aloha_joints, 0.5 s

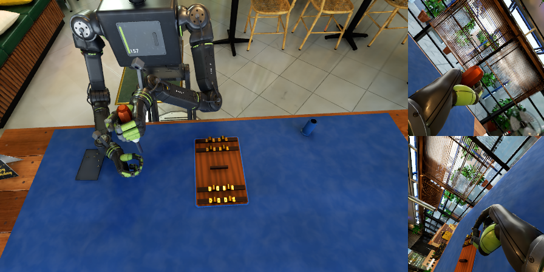R joints 15 12 -20 85 104 -30 7, 537 -6 125, 7 100 6, 100 -7 0, 0, tips 18 39 106, 19 52 108, 7 45 63, -10 42 57, -22 41 52. L joints 44 9 -42 113 -21 -59 133, 576 -21 408, 64 -76 11, -75 -65 -8, 0, tips 35 -64 102, 20 -38 68, 6 -36 68, -9 -32 64, -21 -30 62. Torso joints 391. Base. Camera 860 225 824, -53 0 -85, 4 100 -2
[0.762, 0.150, -0.726, 1.975, -0.371, -1.023, 2.325, 0.00, 0.035, -0.064, 0.102, 0.020, -0.038, 0.068, 0.006, -0.036, 0.068, -0.009, -0.032, 0.064, -0.021, -0.030, 0.062, 0.259, 0.217, -0.357, 1.488, 1.807, -0.522, 0.129, 0.00, 0.018, 0.039, 0.106, 0.019, 0.052, 0.108, 0.007, 0.045, 0.063, -0.010, 0.042, 0.057, -0.022, 0.041, 0.052, 0.391, 0.000, 0.000, 0.000]

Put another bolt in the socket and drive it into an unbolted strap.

[0.778, 0.092, -0.744, 1.961, -0.393, -1.056, 2.308, 0.00, 0.035, -0.066, 0.102, 0.021, -0.047, 0.057, 0.005, -0.046, 0.059, -0.011, -0.043, 0.053, -0.022, -0.041, 0.047, 0.258, 0.218, -0.358, 1.491, 1.804, -0.518, 0.133, 0.00, 0.018, 0.044, 0.104, 0.020, 0.048, 0.106, 0.007, 0.045, 0.063, -0.011, 0.042, 0.057, -0.021, 0.041, 0.052, 0.391, 0.000, 0.000, 0.000]
